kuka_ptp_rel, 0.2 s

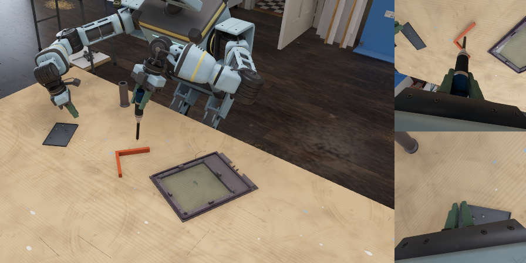R joints 105 33 -75 75 97 -96 79, 555 -183 62, -29 23 -93, 60 80 1, 9. L joints 121 45 -69 113 80 -90 63, 543 172 252, 40 -18 -90, 8 98 -16, 30. Torso joints 353. Base. Camera 1368 994 989, -66 -46 -59, -59 81 4

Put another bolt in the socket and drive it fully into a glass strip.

R: PTP_REL {A1 1.75, A2 -0.58, A3 -3.13, A4 -0.49, A5 -7.29, A6 1.57, A7 -11.99}
R: GRIP(9.5)
L: PTP_REL {A1 -2.41, A2 4.10, A3 0.60, A4 -4.39, A5 0.31, A6 2.29, A7 -15.04}
L: GRIP(0.1)
SET_torso({t1 4.7})
